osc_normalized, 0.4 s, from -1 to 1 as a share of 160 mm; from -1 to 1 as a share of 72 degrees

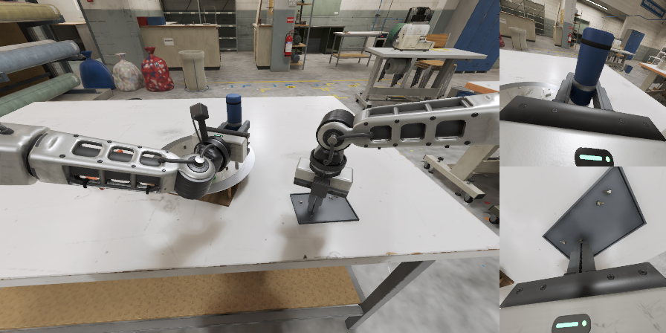R 437 -186 21, 0 0 -100, -46 -89 0, 2. L 577 -9 178, 93 -38 0, -38 -93 0, 34. Base. Head -4 38. Camera 125 -6 398, 79 -6 -62, -7 -100 0

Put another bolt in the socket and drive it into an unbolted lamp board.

[-0.012, 0.049, 0.285, -0.006, -0.002, 0.357, 1.00, 0.004, -0.001, 0.011, 0.000, 0.000, 0.000, 1.00, 0.000, 0.000, 0.000, 0.000, 0.000]
